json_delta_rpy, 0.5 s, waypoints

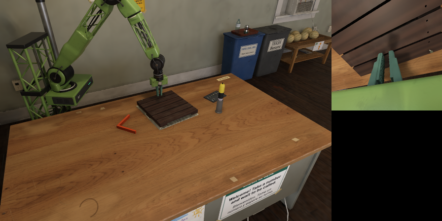R 756 -50 69, 2 -2 -100, -89 -46 -1, 13. Base. Camera 927 -1421 876, -8 83 -56, 100 9 -1

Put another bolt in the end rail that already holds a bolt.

{"arm": {"position": {"x": 195.5, "y": 53.4, "z": -19.7}, "rotation": {"roll": -27.2, "pitch": -13.7, "yaw": 12.3}}, "base": {"forward": 0.1, "left": 0.2, "turn_left": 0.0}}
